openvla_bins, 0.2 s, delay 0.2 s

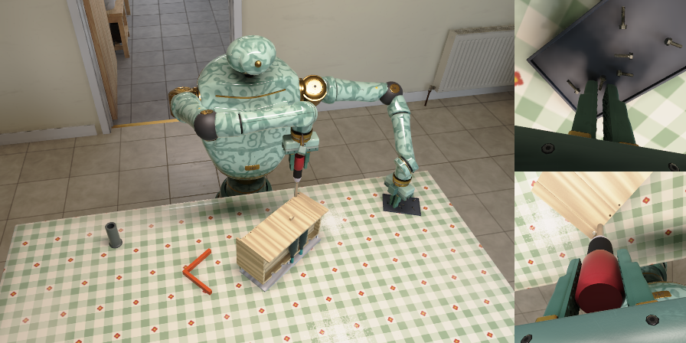R 139 -21 1509, -1 74 67, -98 12 -15, 36. L 551 128 1806, -1 74 67, 54 57 -62, 8. Base. Camera 1318, 1 -74 -67

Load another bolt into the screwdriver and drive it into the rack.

128 128 128 128 128 128 0 128 129 129 128 128 128 21 128 128 128
